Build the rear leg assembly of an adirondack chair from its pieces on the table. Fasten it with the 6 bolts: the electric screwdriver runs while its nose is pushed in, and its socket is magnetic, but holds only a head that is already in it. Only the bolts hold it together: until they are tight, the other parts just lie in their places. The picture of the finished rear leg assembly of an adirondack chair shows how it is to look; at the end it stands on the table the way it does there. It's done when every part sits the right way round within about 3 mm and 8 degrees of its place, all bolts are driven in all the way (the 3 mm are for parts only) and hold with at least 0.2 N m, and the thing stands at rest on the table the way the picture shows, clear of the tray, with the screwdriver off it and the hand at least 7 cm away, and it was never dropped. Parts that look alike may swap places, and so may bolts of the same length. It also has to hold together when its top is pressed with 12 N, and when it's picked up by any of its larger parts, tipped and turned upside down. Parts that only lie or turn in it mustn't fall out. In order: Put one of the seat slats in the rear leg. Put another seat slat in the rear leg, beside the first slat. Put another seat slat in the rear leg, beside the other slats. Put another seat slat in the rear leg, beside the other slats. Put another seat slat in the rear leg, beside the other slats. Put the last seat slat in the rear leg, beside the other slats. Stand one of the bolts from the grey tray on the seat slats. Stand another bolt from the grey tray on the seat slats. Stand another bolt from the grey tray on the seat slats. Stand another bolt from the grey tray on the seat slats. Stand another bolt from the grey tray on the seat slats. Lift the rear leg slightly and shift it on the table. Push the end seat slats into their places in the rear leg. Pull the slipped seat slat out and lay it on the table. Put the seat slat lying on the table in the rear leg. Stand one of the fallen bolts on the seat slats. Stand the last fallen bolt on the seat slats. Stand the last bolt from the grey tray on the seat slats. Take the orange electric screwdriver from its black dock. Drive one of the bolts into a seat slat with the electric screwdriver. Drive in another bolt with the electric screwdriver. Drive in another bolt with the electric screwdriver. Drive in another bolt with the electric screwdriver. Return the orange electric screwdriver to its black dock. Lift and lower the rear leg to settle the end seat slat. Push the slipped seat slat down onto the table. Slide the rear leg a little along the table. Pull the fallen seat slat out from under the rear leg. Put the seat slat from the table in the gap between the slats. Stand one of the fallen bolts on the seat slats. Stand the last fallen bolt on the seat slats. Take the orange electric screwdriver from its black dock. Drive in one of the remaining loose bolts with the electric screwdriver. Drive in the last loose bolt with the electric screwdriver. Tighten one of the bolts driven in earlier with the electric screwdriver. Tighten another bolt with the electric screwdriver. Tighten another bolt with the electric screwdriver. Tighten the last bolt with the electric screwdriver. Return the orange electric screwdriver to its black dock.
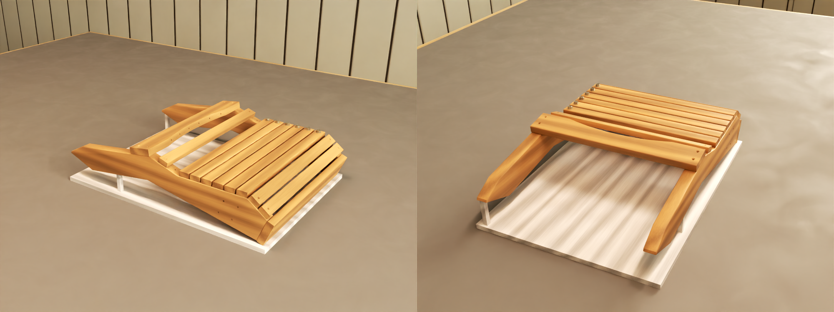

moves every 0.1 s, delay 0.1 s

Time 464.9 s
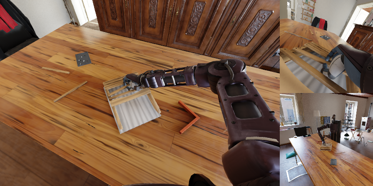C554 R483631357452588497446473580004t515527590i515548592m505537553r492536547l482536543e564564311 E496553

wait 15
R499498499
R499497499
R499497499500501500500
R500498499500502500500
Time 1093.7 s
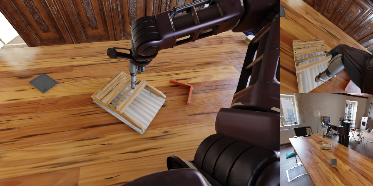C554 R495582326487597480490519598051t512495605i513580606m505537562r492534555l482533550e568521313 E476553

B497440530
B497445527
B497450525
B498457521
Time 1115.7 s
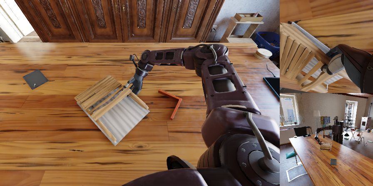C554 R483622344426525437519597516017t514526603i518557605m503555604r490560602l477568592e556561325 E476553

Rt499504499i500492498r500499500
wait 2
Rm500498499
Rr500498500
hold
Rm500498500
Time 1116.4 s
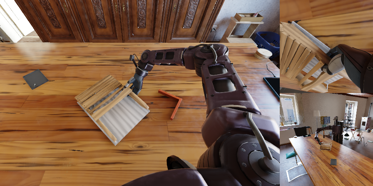C554 R483622344426525437519597516014t513528603i518555605m503553604r489559602l477568592e556561325 E476553

Rr500498499
hold
Rt500504500
Ri499493499r500499500
Rt500504499
Rt500505499i499491499m500498500
Ri500491498
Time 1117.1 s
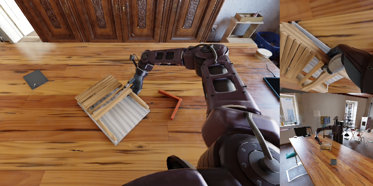C554 R483622344426525437519597516013t514529603i517555606m503552605r489559602l477568592e556561325 E476553

hold
hold
Ri500490497m500497499r500499500
hold
Rt500504499r500499500
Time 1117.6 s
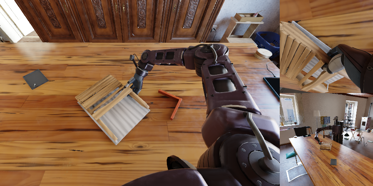C554 R483622344426525437519597516010t514530603i518554606m503550605r489558602l477568592e556561325 E476553

Rm500499500r500499500
Rt499505499i499492498
Rr500499500
hold
hold
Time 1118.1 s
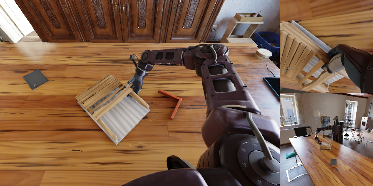C554 R483622344426525437519597516008t514531603i517553606m503549605r489557602l477568592e556561325 E476553

Rr500499500
R500498499
R499496499501500499500
R499494498502500498500r500498500
R499493498503500498500
R499492497503500498500
R499492498503500498500i500491497m500498499r500498499
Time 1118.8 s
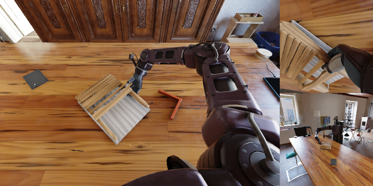C554 R483621344427528438521596518007t514531603i517553606m503549605r489555602l477568592e557560325 E476553

R499492498503500498500t500505498e500489501
R498492498503500497500i500491498
R498492497503500497500
R498493497503500498500t499504499
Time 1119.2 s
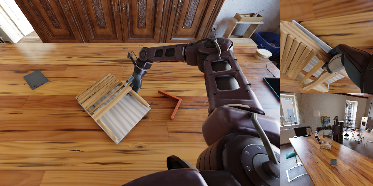C554 R482619343428532439524595521006t514532603i518552605m503548604r489554602l477568592e557557325 E476553

R498492497503500498500
R498492497503500498500
R498492497503500498500
R498493497503500498500t500504499
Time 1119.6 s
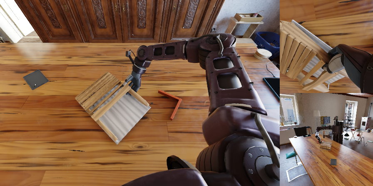C554 R481617342429537440527593524006t514531603i518552606m503547604r489554601l477568592e557554326 E476553

R498493497503499498500
R498493497503499498500
R498493497502500498500
R499494497502500498500
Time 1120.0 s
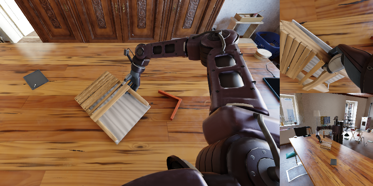C554 R481615342430540441529592527006t514531603i518552606m503547604r489554601l477568592e557551326 E476553

R499496498
hold
R500498499501500500500
R500498499
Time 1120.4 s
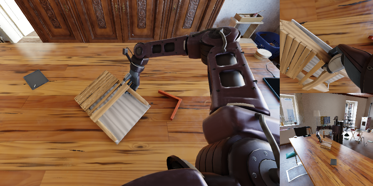C554 R480614341431542442531591529006t514531603i518552606m503547604r489554601l477568592e557550326 E476553

hold
hold
hold
hold
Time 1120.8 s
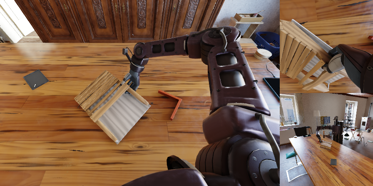C554 R480614341431543442531590529006t515531603i518552606m503547604r489554601l477568592e557549326 E476553

hold
hold
hold
hold
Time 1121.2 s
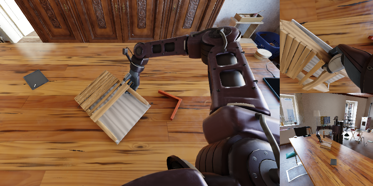C554 R480614341431543442532590529006t515531603i518551606m503547604r489554601l477568592e557549326 E476553

hold
hold
hold
hold
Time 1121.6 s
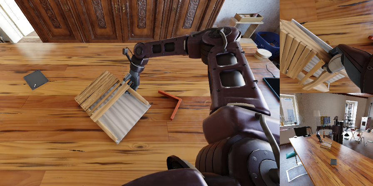C554 R480614341431543442531590529005t515531603i518551606m503547604r489554601l477568592e557549326 E476553

hold
hold
Rt499504499
hold
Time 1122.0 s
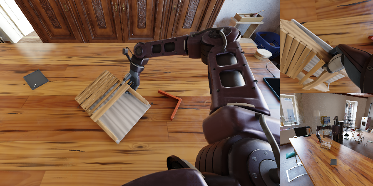C554 R480614341431543442531590529005t515532603i518551606m503547604r489554601l477568592e557549326 E476553

Ri500491497
hold
hold
Rm501499500
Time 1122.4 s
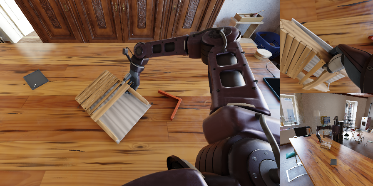C554 R480614341431543442532590529005t514532603i518551606m503547604r489554601l477568592e557549326 E476553

hold
Rt499504499i499492498
hold
hold
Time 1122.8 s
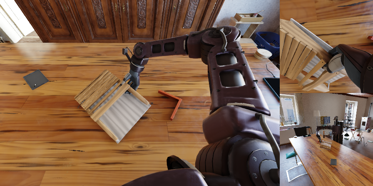C554 R480614341431543442532590529005t514532603i518551606m504547604r489554601l477569592e557549326 E476553

Ri499490497m500498500
R500498498500500502500t500505499
Rt500505498
hold
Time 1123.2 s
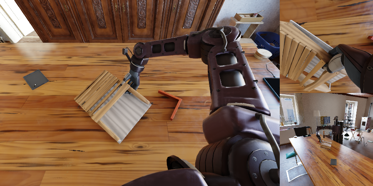C554 R480614341431543442532590529006t514531603i518552607m504547605r490554601l477569592e557549326 E476553

Rt500506498i500490497m500498499
hold
R500498499499500502500
hold
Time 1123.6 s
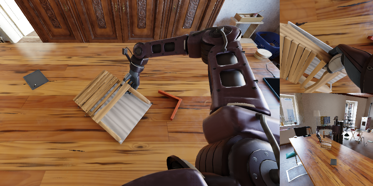C554 R480614341431544443532590530004t514532603i518551607m504546605r489554601l477569592e557549326 E476553

R500498499499500503500
hold
R499497498
R499495498500500500500
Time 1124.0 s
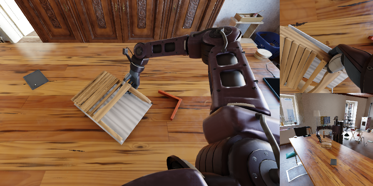C554 R480614341431543442531590530003t513533602i518552607m504546605r489554601l477570592e557549325 E476553

R498494497501500500500
R498495497502500500500
R499496497501500500500r500500501l499498501
R499496498l500498500
